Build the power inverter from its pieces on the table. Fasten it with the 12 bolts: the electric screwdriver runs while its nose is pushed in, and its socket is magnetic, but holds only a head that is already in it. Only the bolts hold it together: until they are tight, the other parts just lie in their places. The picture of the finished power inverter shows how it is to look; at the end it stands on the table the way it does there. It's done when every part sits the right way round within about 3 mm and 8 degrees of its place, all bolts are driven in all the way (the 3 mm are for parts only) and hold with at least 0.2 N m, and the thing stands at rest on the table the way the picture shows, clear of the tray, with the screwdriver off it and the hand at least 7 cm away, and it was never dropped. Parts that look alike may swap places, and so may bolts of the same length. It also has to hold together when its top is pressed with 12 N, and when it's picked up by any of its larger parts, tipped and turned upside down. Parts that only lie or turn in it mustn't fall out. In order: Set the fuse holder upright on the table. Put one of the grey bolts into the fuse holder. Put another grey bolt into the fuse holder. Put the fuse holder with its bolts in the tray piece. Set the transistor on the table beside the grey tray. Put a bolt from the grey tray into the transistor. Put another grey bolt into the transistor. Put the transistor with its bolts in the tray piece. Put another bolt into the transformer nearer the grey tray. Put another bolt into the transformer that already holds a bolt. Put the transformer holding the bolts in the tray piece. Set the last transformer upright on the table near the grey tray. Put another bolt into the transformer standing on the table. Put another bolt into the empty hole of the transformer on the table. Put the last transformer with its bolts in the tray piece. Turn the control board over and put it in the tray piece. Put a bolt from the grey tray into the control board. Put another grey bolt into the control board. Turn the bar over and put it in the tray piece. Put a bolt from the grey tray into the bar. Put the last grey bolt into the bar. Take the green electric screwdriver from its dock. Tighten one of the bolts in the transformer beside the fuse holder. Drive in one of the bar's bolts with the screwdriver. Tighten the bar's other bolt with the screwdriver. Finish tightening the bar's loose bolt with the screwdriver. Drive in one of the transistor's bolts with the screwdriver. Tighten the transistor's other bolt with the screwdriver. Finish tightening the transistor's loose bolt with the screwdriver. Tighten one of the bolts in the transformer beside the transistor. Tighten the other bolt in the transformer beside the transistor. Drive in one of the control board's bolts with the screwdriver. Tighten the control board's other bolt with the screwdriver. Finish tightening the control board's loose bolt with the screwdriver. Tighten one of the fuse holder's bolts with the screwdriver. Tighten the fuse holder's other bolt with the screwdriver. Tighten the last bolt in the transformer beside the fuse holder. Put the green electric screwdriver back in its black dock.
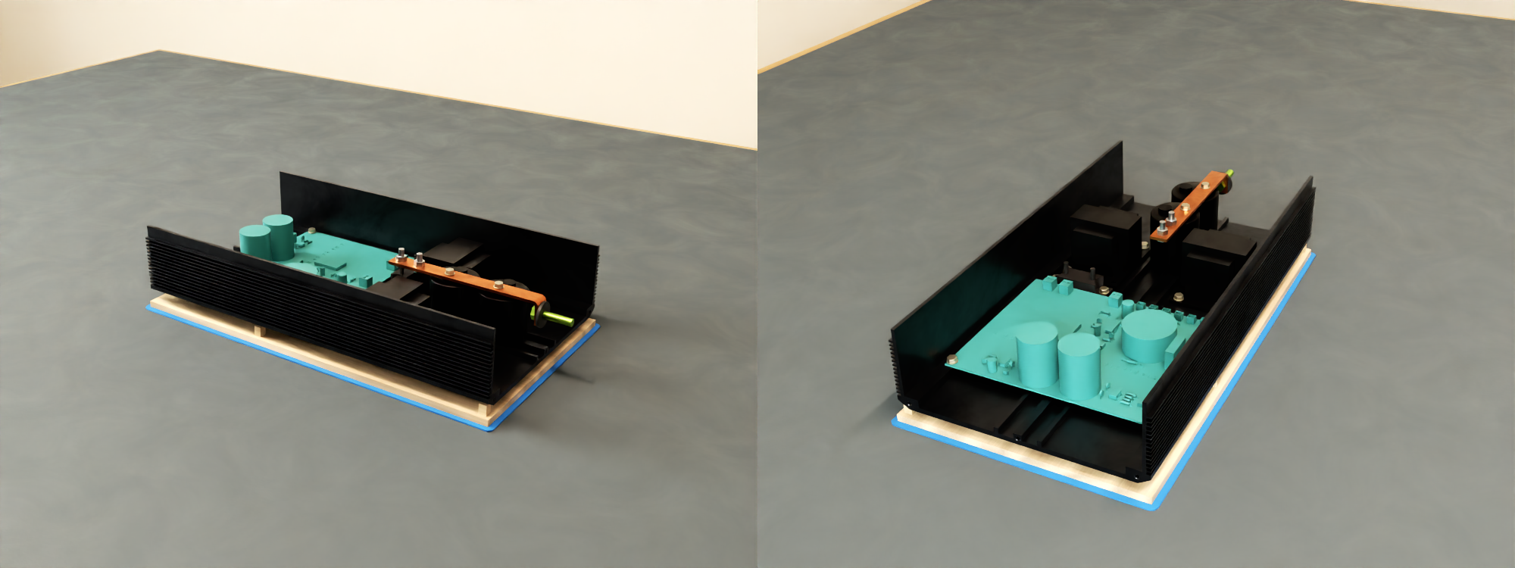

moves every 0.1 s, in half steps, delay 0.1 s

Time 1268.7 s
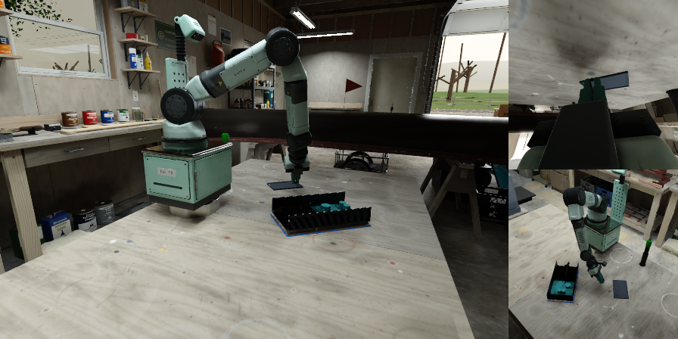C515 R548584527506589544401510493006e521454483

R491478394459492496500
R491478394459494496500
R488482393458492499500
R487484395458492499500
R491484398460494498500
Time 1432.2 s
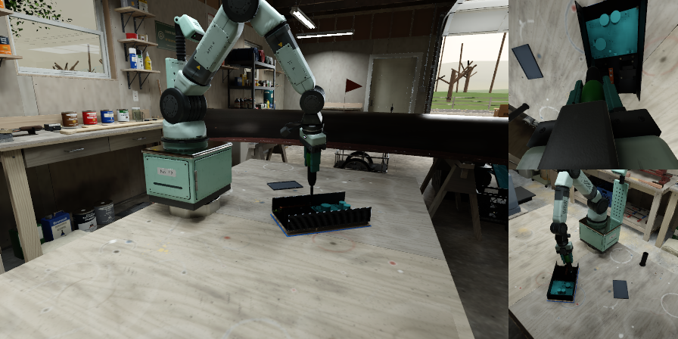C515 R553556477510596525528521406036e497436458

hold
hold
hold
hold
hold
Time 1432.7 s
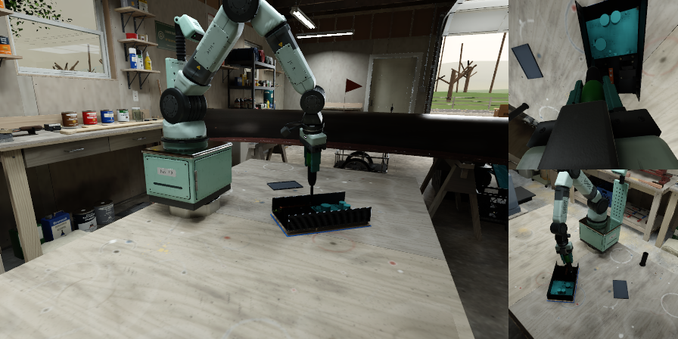C515 R553556477510596525529521407036e496436458

R502506502
R503504506496502500500
R505504510492502501500
R506504515488500503500
R508504517486500503500
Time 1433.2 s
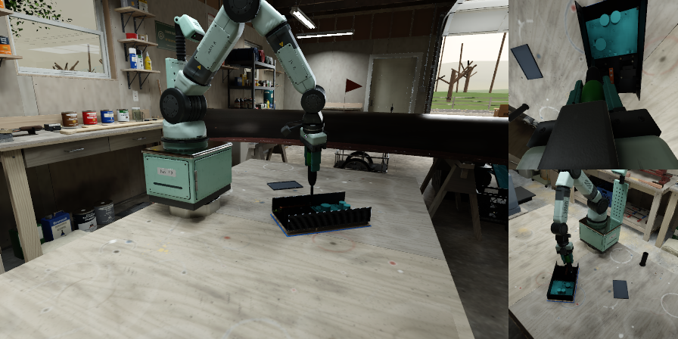C515 R554555478508597521527518406036e498435463

R508504521484500504500
R508504521485502506500
R508506519487502505500
R508506519486500503500
R506506519486500503500
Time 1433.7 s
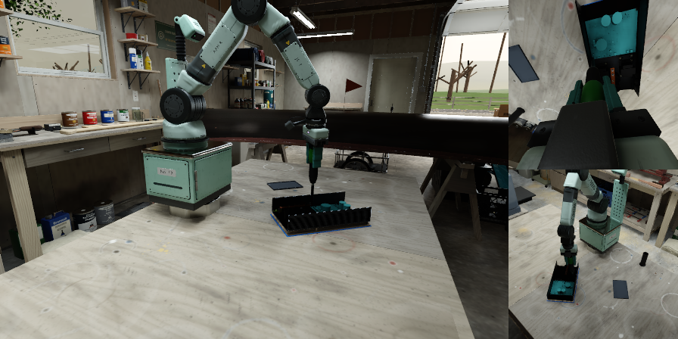C515 R556554484503600508527507404036e501434476

R506508517488502503500
R505508510492504503500
R503508508
R500508504498500500500
hold
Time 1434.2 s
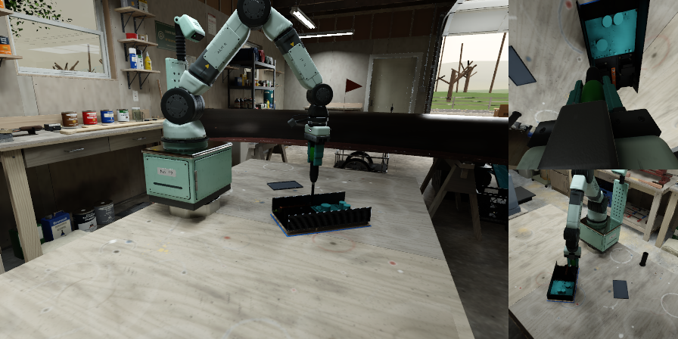C515 R557554487500600500526500403036e503435482

hold
hold
R500506500
hold
hold
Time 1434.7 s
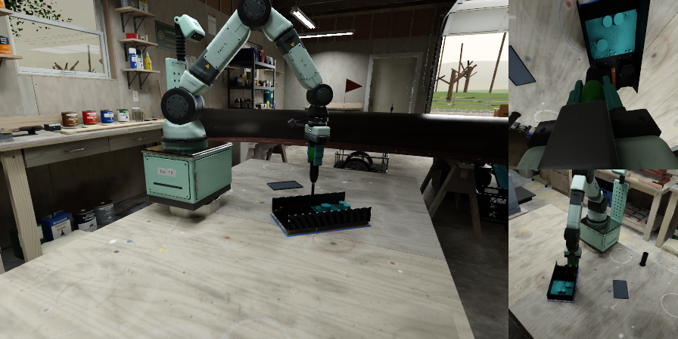C515 R558554487500600500526500404036e503435482

R498500500
R498492498
R498488500
R500484500
R502482500
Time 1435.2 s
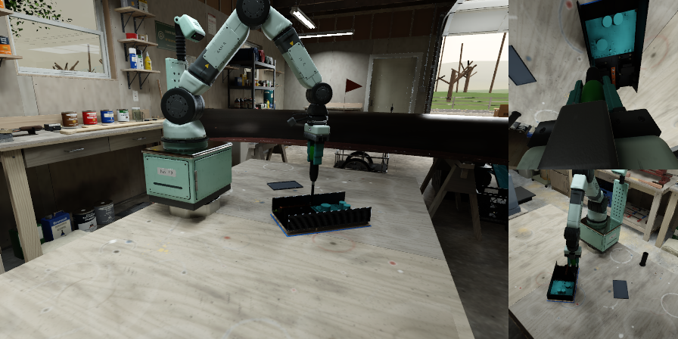C515 R557553487500600500526500404036e502434482

hold
hold
hold
hold
hold
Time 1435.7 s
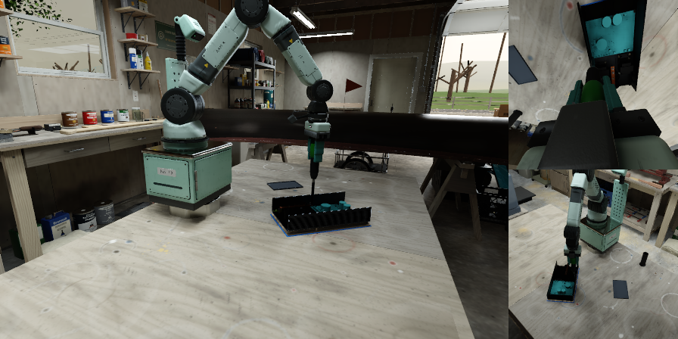C515 R557551487500600500526500403036e501434482

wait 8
R500494500
R504488498
R511476493
R519466486
R534458478
R551456468
